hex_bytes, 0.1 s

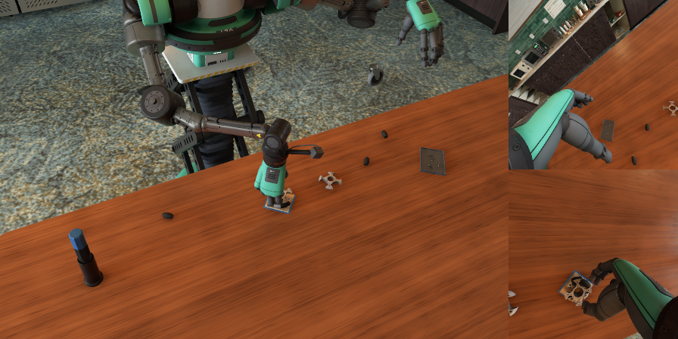R 84 957 898, 12 80 58, -22 59 -77, 40, tips 15 19 124, 23 74 125, 7 74 125, -10 40 66, -22 39 60. L 442 668 1140, 0 100 0, -44 0 90, 96, tips 15 12 123, 21 -106 124, 4 -106 125, -13 -107 122, -28 -104 102. Base. Camera 1810, 1 70 71, 100 -2 0

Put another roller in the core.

7D080C7EE7E48037FF950800800800800800800800800800800800800800800800800800800800800800000800800800800800800800800800800800800800800800800800800
